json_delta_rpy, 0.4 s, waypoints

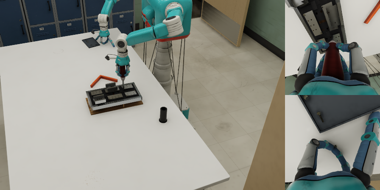R 406 -250 -2, 0 1 -100, -80 -61 0, 0, tips 0 -5 110, 94 0 110, 0 6 110, -93 0 111. L 423 468 180, 1 -1 -100, 50 -87 2, 26, tips 0 20 122, 20 0 122, 0 -19 122, -19 0 122. Base. Camera 754 2011 1233, -22 -76 -61, -96 28 1

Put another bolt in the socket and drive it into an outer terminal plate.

{"right": {"position": {"x": 0.3, "y": 0.2, "z": 9.9}, "rotation": {"roll": -0.1, "pitch": 0.1, "yaw": 0.0}, "thumb": {"thumb_x": 0.0, "thumb_y": 5.5, "thumb_z": -4.0}, "index": {"index_x": -2.9, "index_y": 0.0, "index_z": 2.4}, "middle": {"middle_x": 0.0, "middle_y": -9.4, "middle_z": -7.4}, "ring": {"ring_x": 5.1, "ring_y": 0.0, "ring_z": 3.7}}, "left": {"position": {"x": -0.8, "y": 0.4, "z": -7.5}, "rotation": {"roll": -0.3, "pitch": 0.6, "yaw": -0.1}, "grip": 0.09, "thumb": {"thumb_x": 2.0, "thumb_y": -29.5, "thumb_z": -19.7}, "index": {"index_x": -39.9, "index_y": 6.0, "index_z": -33.5}, "middle": {"middle_x": 10.0, "middle_y": 33.0, "middle_z": -24.0}, "ring": {"ring_x": 30.0, "ring_y": 7.0, "ring_z": -19.0}}, "base": {"forward": 0.7, "left": 0.0, "turn_left": 0.0}}
